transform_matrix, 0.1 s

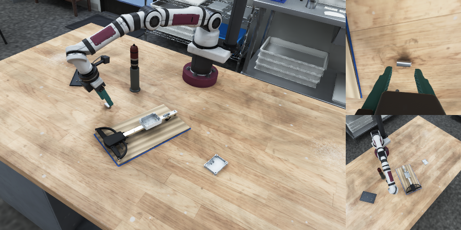R 431 -213 801, -35 9 -93, -26 -97 0, 44. Camera 1030 378 1448, -68 -33 -66, -50 86 8
matrix: 0.899 -0.258 -0.355 0.431 -0.240 -0.966 0.092 -0.213 -0.366 0.002 -0.930 0.801; gripper: 0.044

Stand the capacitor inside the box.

matrix: 0.896 -0.257 -0.363 0.432 -0.238 -0.966 0.098 -0.213 -0.376 -0.001 -0.927 0.796
